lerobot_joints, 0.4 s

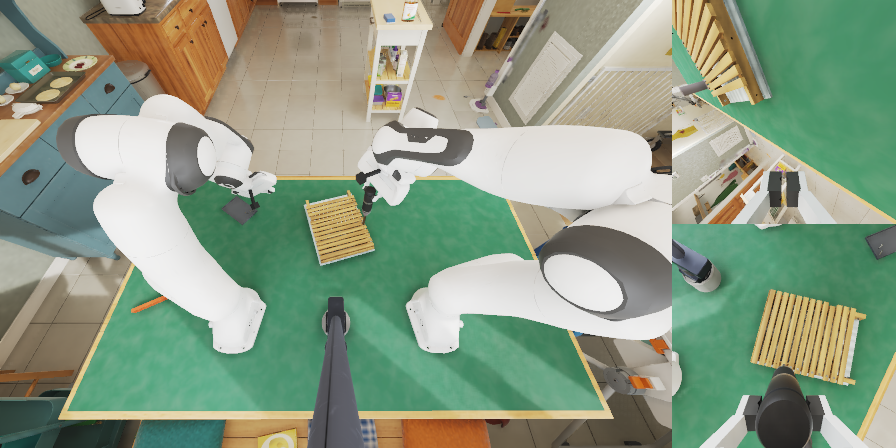R joints 16 -21 10 149 37 60 -115, 381 -119 1049, -23 41 -88, 87 50 1, 36. L joints 27 14 -27 142 80 48 -71, 526 287 878, 18 -66 -73, 12 75 -65, 4. Head 0 60. Camera -93 0 1656, 50 0 -87, 0 -100 0
{"right_j1.pos": 16.2, "right_j2.pos": -21.4, "right_j3.pos": 10.1, "right_j4.pos": 148.7, "right_j5.pos": 36.7, "right_j6.pos": 60.3, "right_j7.pos": -115.5, "right_grip.pos": 45, "left_j1.pos": 26.7, "left_j2.pos": 13.8, "left_j3.pos": -27.1, "left_j4.pos": 141.5, "left_j5.pos": 80.0, "left_j6.pos": 48.1, "left_j7.pos": -70.7, "left_grip.pos": 5, "pan.pos": -0.1, "tilt.pos": 60.0}

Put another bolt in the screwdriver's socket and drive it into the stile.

{"right_j1.pos": 16.2, "right_j2.pos": -21.5, "right_j3.pos": 10.1, "right_j4.pos": 148.5, "right_j5.pos": 36.6, "right_j6.pos": 60.5, "right_j7.pos": -115.4, "right_grip.pos": 33, "left_j1.pos": 27.8, "left_j2.pos": 13.3, "left_j3.pos": -27.0, "left_j4.pos": 143.3, "left_j5.pos": 73.7, "left_j6.pos": 40.0, "left_j7.pos": -90.0, "left_grip.pos": 9, "pan.pos": -0.1, "tilt.pos": 60.1}
